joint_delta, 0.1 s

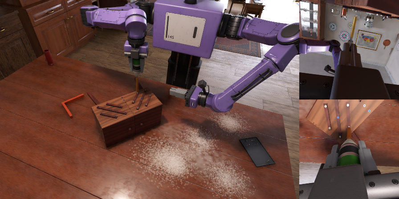R joints 94 44 101 115 -37 -126 101, 428 -124 304, 0 0 -100, 26 -97 0, 37. L joints 116 42 29 109 56 -62 54, 429 55 230, -10 -98 -14, 99 -10 0, 2. Torso joints 767. Base. Camera 1066 182 785, -68 -25 -69, -38 93 3

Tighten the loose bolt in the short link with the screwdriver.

R492501506504499495506490 L505502498504499502502498 T498 B500500500
